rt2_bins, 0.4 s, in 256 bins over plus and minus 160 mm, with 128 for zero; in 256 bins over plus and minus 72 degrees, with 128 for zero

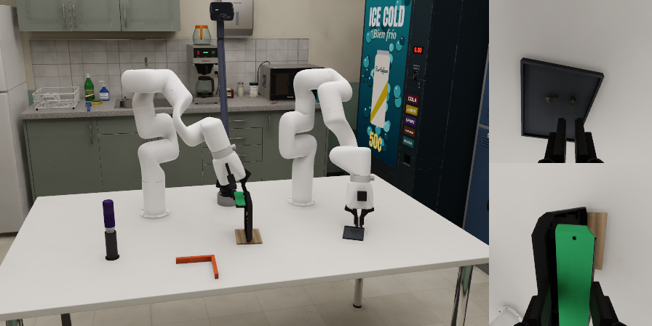R 365 -33 187, 5 34 -94, -13 -93 -35, 38. L 429 432 55, 22 -6 -97, 28 96 0, 8. Camera 1999 -380 785, -94 21 -28, 22 98 0

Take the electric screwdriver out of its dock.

0 128 126 128 128 128 128 146 128 128 128 128 128 128 229
